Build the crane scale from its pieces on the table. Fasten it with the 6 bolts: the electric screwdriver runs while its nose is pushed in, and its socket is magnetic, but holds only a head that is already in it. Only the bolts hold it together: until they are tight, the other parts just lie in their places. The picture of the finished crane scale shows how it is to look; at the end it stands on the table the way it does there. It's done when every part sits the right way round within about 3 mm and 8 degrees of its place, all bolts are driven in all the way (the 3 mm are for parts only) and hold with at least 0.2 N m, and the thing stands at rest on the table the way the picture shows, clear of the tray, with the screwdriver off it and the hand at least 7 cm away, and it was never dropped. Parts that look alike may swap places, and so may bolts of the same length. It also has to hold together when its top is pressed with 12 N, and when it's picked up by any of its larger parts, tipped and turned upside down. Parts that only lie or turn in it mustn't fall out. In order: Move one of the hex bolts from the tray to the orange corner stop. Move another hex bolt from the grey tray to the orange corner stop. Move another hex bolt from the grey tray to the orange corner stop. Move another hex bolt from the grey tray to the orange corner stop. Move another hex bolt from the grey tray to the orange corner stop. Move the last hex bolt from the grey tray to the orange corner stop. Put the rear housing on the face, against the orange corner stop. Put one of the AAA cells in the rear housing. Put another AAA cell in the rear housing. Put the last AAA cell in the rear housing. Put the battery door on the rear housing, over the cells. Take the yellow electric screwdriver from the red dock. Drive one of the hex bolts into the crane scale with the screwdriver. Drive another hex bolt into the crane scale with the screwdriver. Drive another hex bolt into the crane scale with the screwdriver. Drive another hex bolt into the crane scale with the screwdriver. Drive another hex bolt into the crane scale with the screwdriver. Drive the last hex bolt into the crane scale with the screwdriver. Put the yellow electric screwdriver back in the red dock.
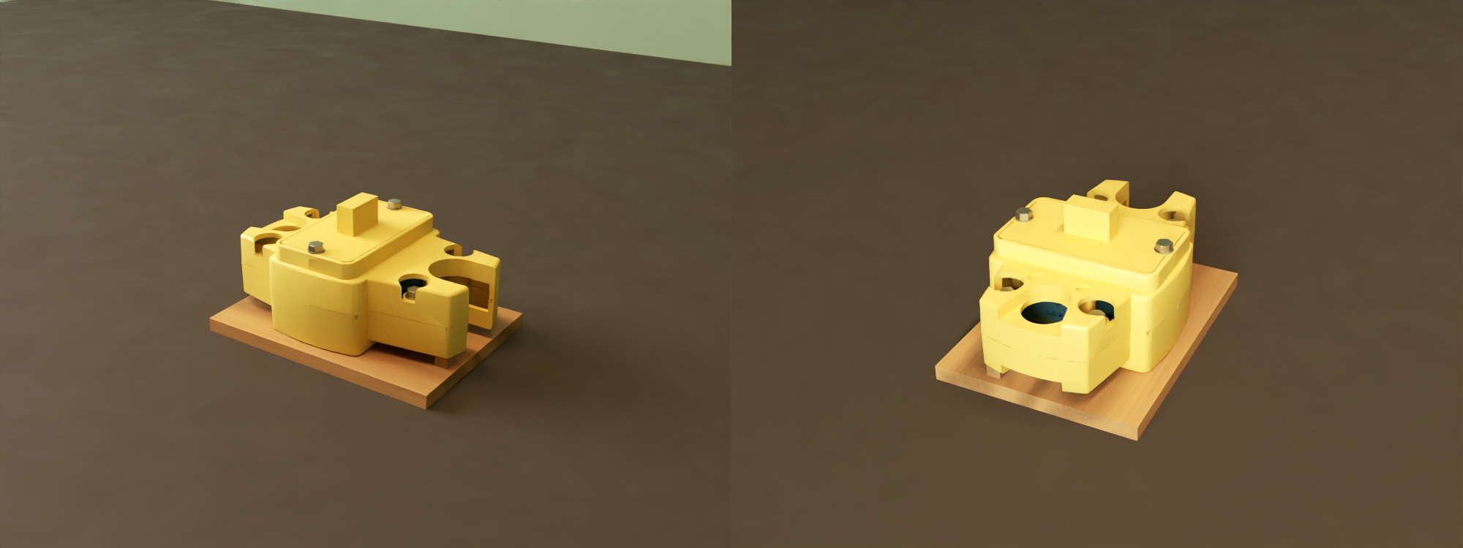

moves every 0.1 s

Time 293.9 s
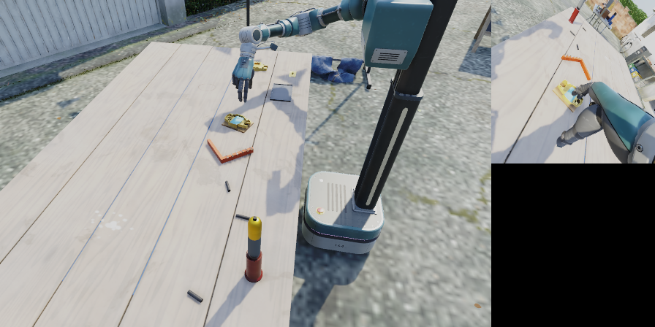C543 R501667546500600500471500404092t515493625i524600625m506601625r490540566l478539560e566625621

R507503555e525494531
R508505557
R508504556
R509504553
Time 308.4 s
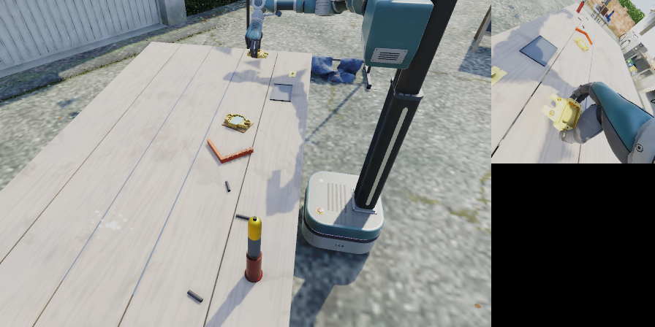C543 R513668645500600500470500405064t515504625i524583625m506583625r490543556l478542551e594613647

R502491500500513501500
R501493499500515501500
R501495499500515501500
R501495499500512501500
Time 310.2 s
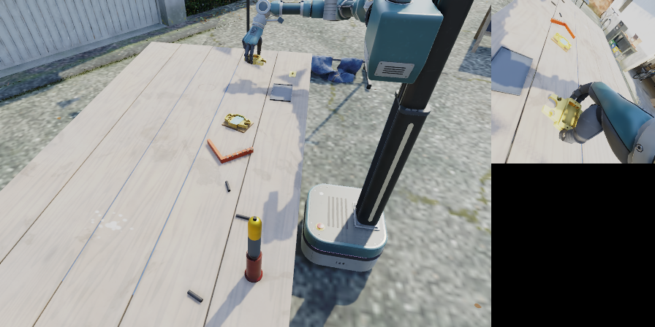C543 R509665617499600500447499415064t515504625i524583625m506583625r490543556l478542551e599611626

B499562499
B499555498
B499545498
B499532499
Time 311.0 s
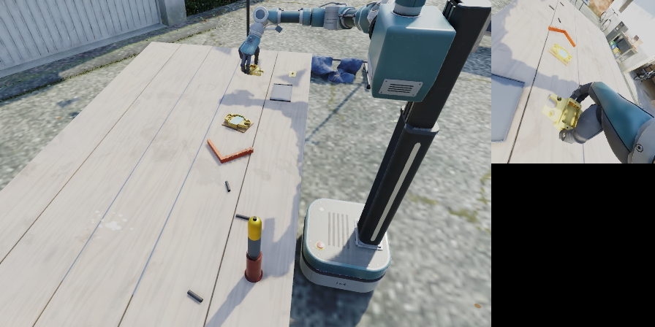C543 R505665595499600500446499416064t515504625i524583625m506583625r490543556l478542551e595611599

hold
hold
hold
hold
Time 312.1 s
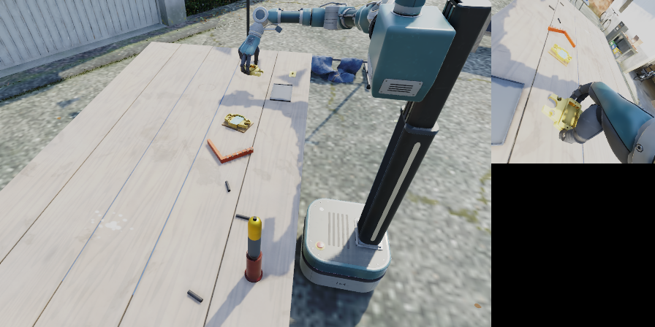C543 R505665592499600500446499416064t515504625i524583625m506583625r490543556l478542551e595611599

R491498469
R488498460t500516500
R486499452
R485499449
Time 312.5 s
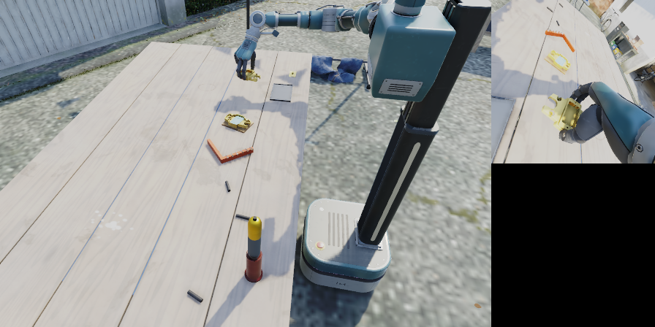C543 R500664578499600500446500416064t515504625i524583625m506583625r490543556l478542551e592613598

R485499447
R484498448e480506490
R482499449
R480500450
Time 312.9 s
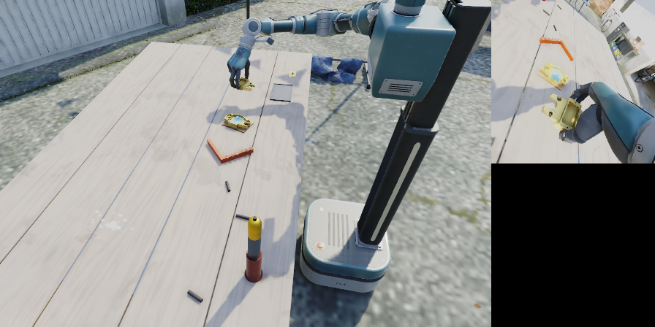C543 R493664558499600500446500416064t515504625i524583625m506583625r490543556l478542551e584616594

R480502450
R481501450
R482500448e472506481
R483500450
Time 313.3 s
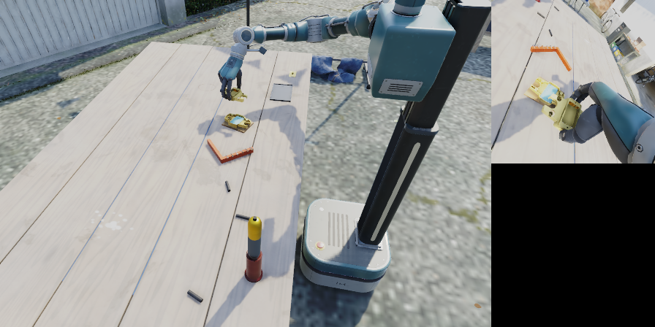C543 R485665538499600500446500416064t515504625i524583625m506583625r490543556l478542551e573620586

R485501453500499501500
R488503462
R492504473
R496503485
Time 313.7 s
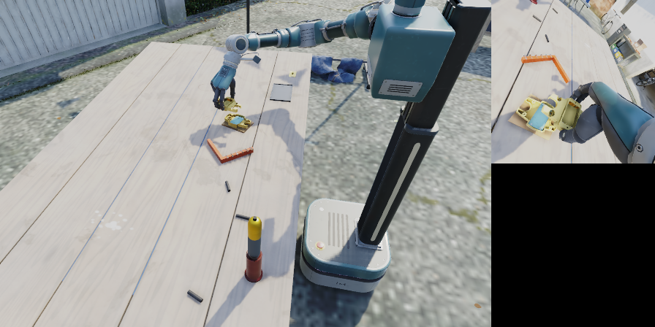C543 R480666522499600500447499415064t515504625i524583625m506583625r490543556l478542551e565622579

R499501493
hold
hold
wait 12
Ri499492500
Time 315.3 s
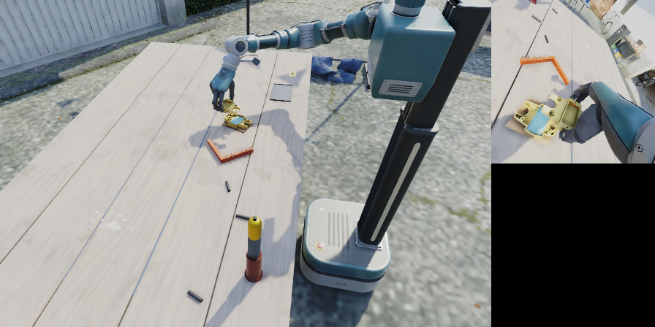C543 R479667521498600500447499415064t515504625i524583625m506583625r490543556l478542551e564622578

hold
hold
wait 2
R503501499
R506503499
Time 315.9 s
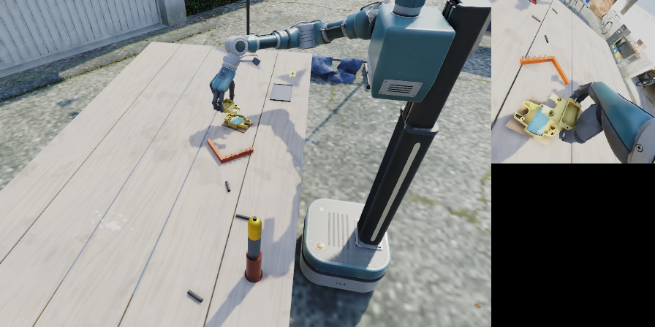C543 R479667521498600500447499415064t515504625i524583626m506583625r490543556l478542551e564622578

R511506498501500499500
R515510497501500498500
R518513497501500498500
R518515497501500498500
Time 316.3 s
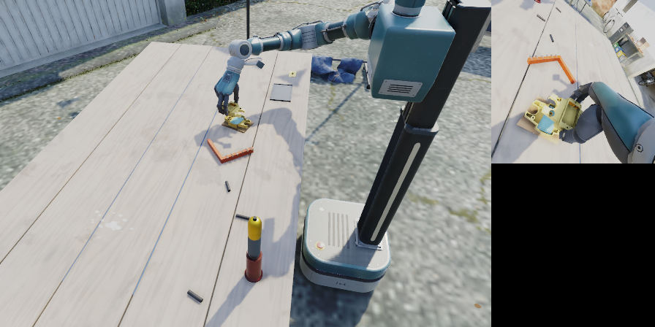C543 R484671520500600501447501415064t515504625i524583626m506583625r490543556l478542551e567624580

R515514498
R511513498501499499500
R507511499
R504510498500500499500
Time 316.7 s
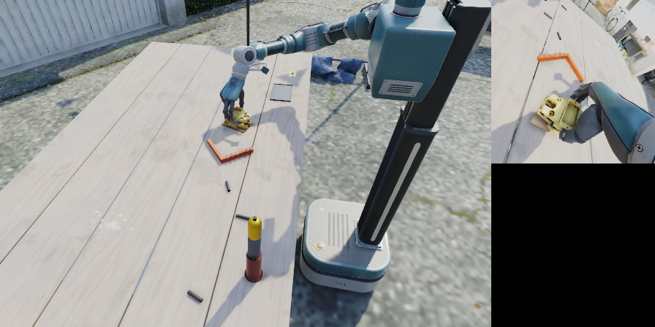C543 R489676520502600502448503415064t515504625i524583626m506583625r490543556l478542551e570626580

R501507499e500499500
R501504499
hold
R501500499
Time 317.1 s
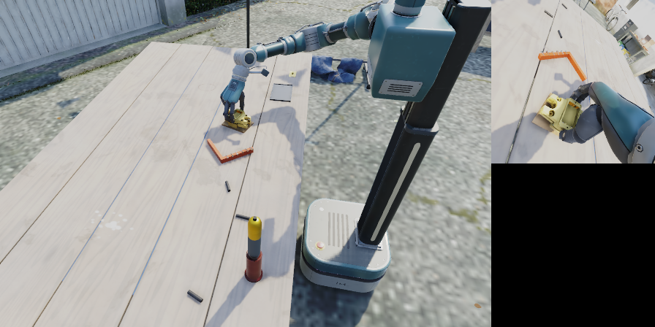C543 R489679520503600502447503415064t515504625i524583626m506583625r490543556l478542551e570626580

hold
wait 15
R501501499
R502502499
R502503499500500499500
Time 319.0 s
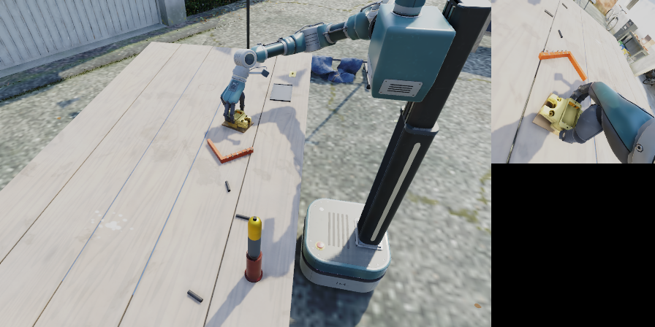C543 R490679520503600502447503415064t515504625i524583626m506583625r490543556l478542551e570626580

R501503500
hold
R501499499
hold
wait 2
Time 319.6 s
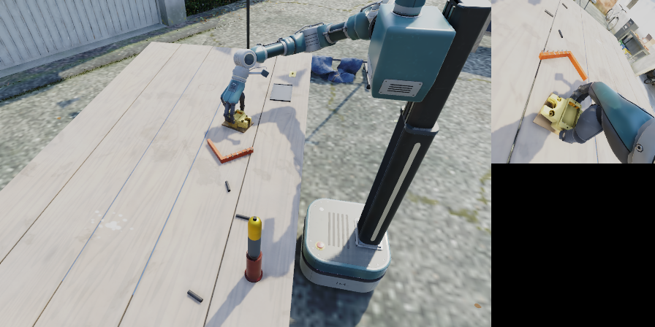C543 R490680520503600502447503415064t515504625i524583626m506583625r490543556l478542551e570626580

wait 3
R500500499
R498501499
R498501499499500500500
R499501498
R499501498
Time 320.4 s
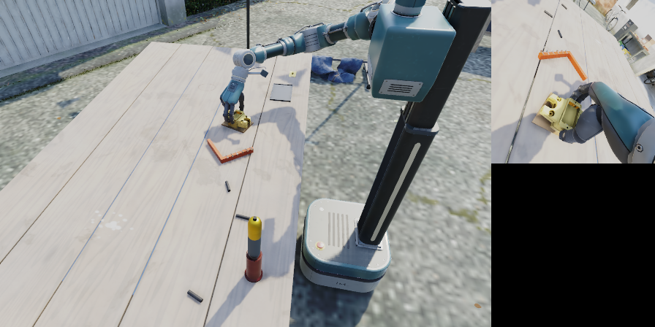C543 R489680520504600501447502415064t515504625i524583626m506583625r490543556l478542551e570626580

hold
R499501499500500501500t501516499
R500501499499500502500
R501502500499500503500
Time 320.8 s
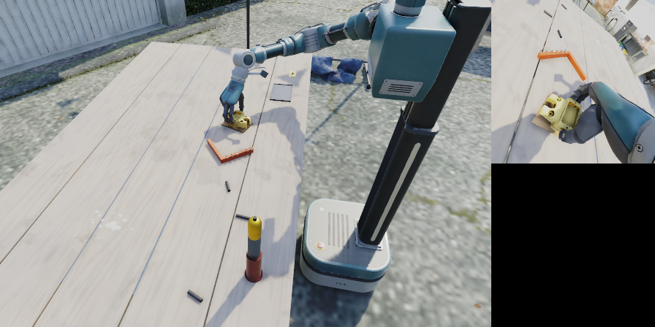C543 R489680520503600500447501415064t516504624i524583626m506583625r490543556l478542551e570627580

R501503500498500503500i499493499
R502502500499499502500t500516500
R502502500500498501500
R502502500500498501500
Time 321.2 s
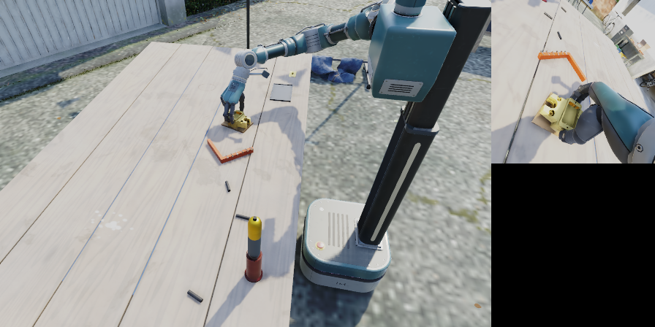C543 R489680520500600499448499414064t516504624i524583625m506583625r490543556l478542551e571627580

R501503500500498500500
R501503500500499500500t499516500
R500502499500500500500
R501502499500502500500t498516500
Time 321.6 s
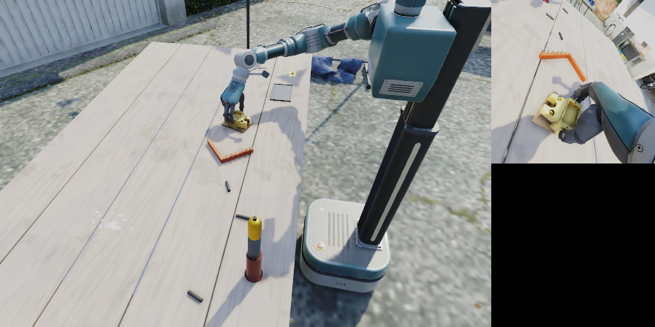C543 R489680520499600499449499414064t517504624i524583625m506583625r490543556l478542551e571627580

R501502499500503500500
R501502499500503500500
R502502499500502500500
R501502499500502500500
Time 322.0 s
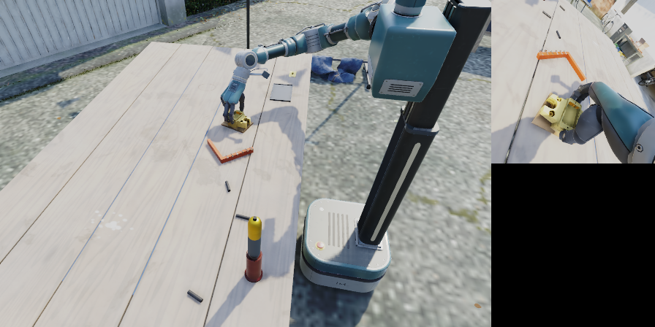C543 R489680520500600499446499416064t515504624i524583625m506583625r490543556l478542551e571627580

hold
hold
R500502500t501516500
R500502500500499500500
R501502499500498500500
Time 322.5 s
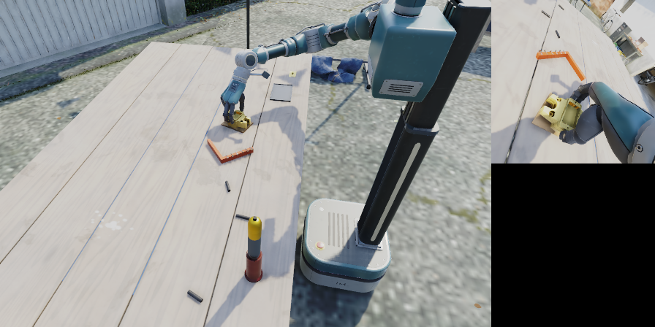C543 R489680520500600499446499416064t515504624i524583625m506583625r490543556l478542551e571627580

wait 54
Rt501516500
hold
hold
hold
hold
hold
hold
hold
hold
hold
hold
hold
hold
hold
hold
hold
hold
hold
hold
hold
hold
hold
hold
hold
hold
hold
Ri500494500
hold
hold
hold
hold
hold
hold
hold
hold
hold
hold
hold
hold
hold
Ri499493500
hold
hold
hold
hold
hold
hold
hold
hold
hold
hold
hold
hold
hold
hold
hold
hold
R501503499500499500500
R501503497500497500500
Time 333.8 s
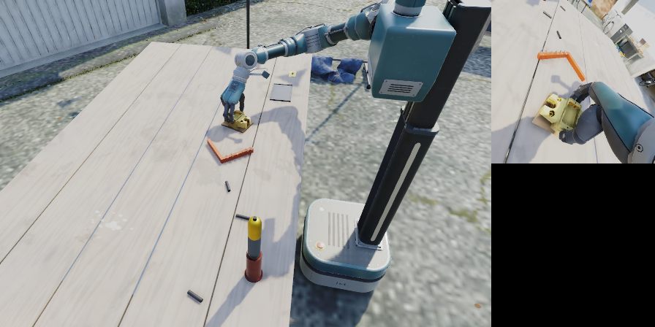C543 R489680520500600499447499415064t515504624i524583626m506583625r490543556l478542551e571627580

R500503494500495500500
R500503490500491500500t500516500
R500503485500487500500t499517500i500494500m500495500
R500503480500483500500t499517499i500494499m501494499
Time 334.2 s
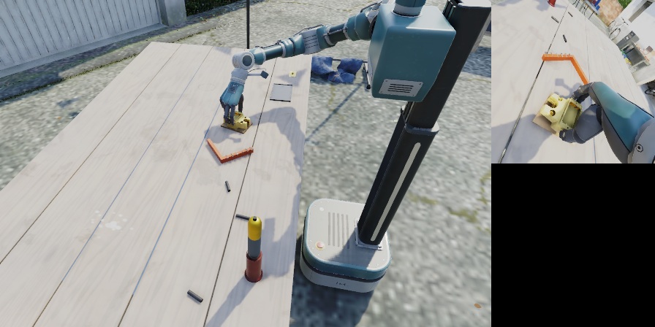C543 R488681517500600499457499410059t515506624i523580626m505580625r490543556l478542551e568628578

R501502479500481500500t500517499i500494499m501494499
R501501478500480500500
R501500479499480500500
R501500479499479500500
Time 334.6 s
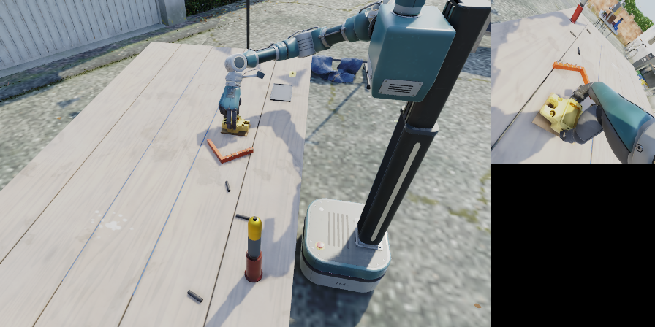C543 R488681510500600499482499402059t515506624i524580625m506580625r490543556l478542550e561628571

R501500480500479500500
R500501480500479500500
R500501479500480500500
R501501479500480500500
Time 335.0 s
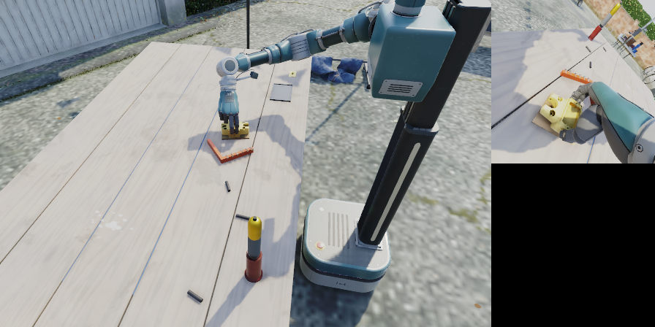C543 R488681503500600499510499400059t515506624i524580625m506580625r490543556l478542551e554627562

R501502479500480500500
R500502479500480500500
R500501478500482499500
R500501477500485499500t499517499m499495500e484493473
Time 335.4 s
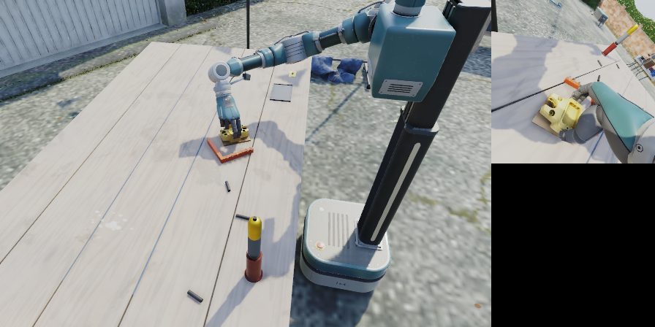C543 R487681495501600499536499407059t516506624i524580625m506580625r490543556l478542550e547626552

R501501478500488500500
R501501480
R501502483499496500500
R500501487
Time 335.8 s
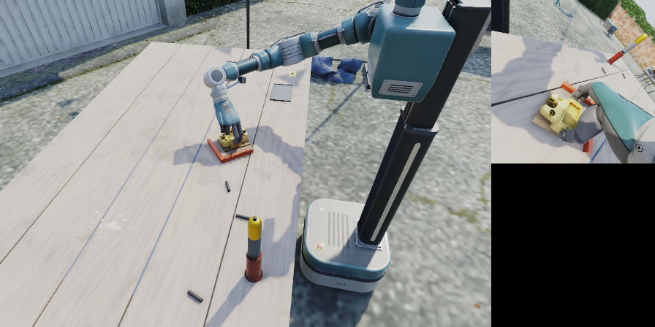C543 R487681488501600499546499411059t516506624i524580625m506580625r490543556l478542550e543624545

R500501491
R500501494500500500500
hold
R501501498
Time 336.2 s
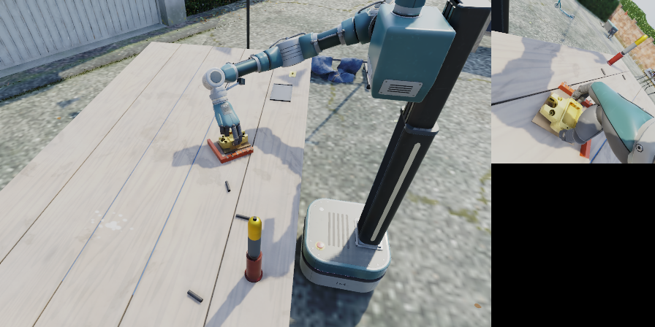C543 R487681486501600499546499411059t516506624i524580625m505580625r490543556l478542550e543624543

hold
hold
Rt498516499
hold
hold
hold
hold
hold
Rm501494499
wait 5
Rt497517499
hold
R501501497
R501501496
R500501492500499500500
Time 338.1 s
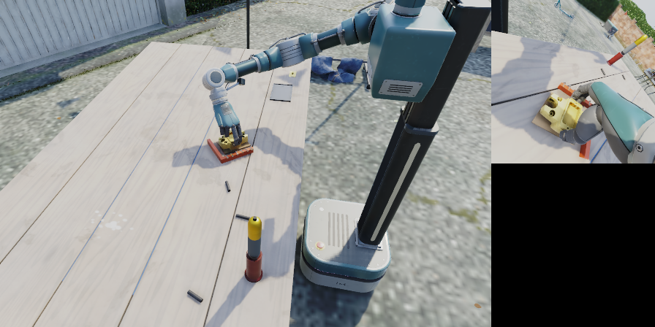C543 R487681485501600499546499411059t515506624i524580625m506580625r490543556l478542550e543624543

R500501490501498500500t499516499
R500500487501498500500
R500500487500498500500
R499500488500498500500
